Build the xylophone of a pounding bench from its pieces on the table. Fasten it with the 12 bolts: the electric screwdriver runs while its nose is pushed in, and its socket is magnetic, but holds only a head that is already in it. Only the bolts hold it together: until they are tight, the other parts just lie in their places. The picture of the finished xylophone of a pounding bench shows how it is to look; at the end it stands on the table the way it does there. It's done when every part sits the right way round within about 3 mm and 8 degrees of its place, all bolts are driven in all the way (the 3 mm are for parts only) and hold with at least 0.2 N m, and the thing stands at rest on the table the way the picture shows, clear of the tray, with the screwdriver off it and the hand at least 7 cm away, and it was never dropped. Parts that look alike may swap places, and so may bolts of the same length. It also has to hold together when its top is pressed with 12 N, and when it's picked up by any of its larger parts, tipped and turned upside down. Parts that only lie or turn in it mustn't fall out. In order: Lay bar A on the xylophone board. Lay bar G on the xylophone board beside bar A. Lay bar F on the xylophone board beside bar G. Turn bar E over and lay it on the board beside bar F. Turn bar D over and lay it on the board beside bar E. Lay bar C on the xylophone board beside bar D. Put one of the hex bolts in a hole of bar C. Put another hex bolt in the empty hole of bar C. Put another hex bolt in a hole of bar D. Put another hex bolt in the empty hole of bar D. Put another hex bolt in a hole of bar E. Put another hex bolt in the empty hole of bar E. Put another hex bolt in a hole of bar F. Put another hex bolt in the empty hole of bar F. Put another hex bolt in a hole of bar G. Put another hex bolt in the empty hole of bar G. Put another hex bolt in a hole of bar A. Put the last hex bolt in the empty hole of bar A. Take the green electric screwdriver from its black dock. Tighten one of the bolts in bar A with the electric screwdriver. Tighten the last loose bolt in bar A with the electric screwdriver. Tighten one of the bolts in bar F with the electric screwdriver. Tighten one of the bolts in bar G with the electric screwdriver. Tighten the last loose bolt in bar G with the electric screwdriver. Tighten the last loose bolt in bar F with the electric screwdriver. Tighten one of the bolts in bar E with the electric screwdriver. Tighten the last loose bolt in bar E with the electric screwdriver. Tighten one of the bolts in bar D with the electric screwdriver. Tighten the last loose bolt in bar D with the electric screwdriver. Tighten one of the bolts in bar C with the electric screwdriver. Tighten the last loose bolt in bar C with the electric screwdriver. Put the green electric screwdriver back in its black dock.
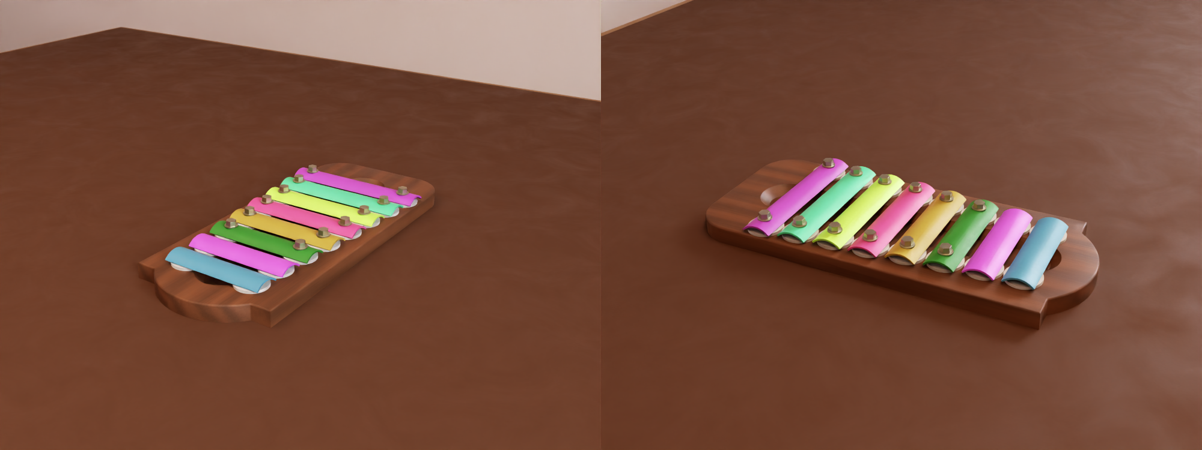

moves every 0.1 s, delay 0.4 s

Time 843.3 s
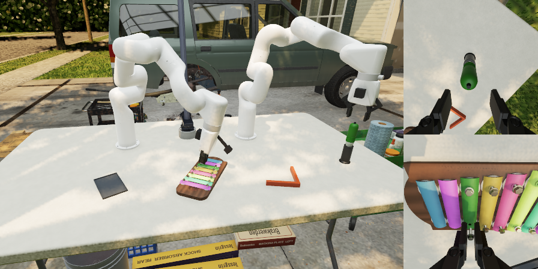C524 R501639487479597508464500407011e432522521 L668594502500600500564500423060e590515573

R501501500
R501501501
hold
R499500502
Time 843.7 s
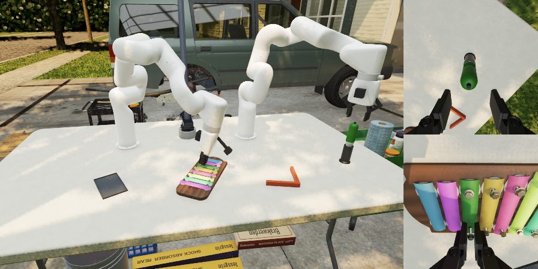C524 R501640487479598508464500407011e432523521 L668594502500600500564500423060e590515573

R499500500
R499501499
R500501499
hold
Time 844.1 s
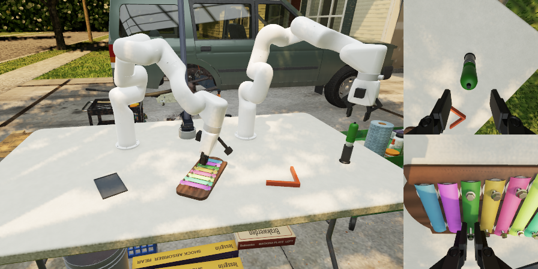C524 R501640487479597508464500407011e433523521 L668594502500600500564500423060e590515573

hold
R501500500
hold
R499501500
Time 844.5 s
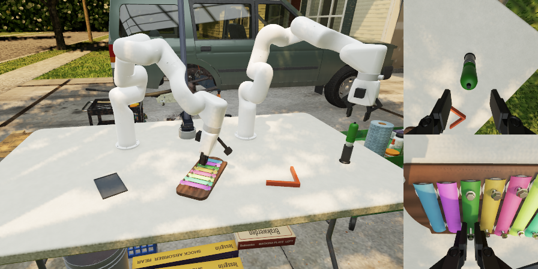C524 R501641487479597508464500407011e433523521 L668594502500600500564500423060e590515573

R499502500
R499503500
hold
R499502500
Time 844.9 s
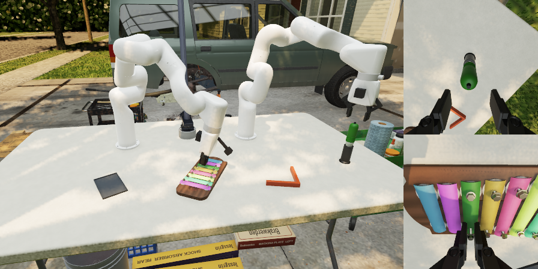C524 R501641487479597508464500407011e433523521 L668594502500600500564500423060e590515573

hold
hold
hold
hold
